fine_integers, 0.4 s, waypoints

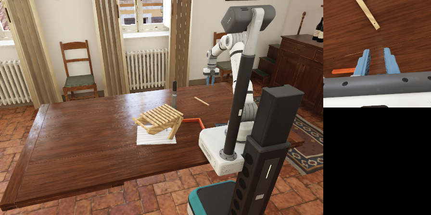R 594 -64 189, -14 2 -99, -16 -99 0, 26. Base. Camera -794 689 874, 84 -22 -50, -25 -97 0
59424,-6400,18943,-31107,2528,2173,2601,0,0,0

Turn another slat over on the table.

58869,-6308,17538,-29029,8846,3862,2601,-1,1,2
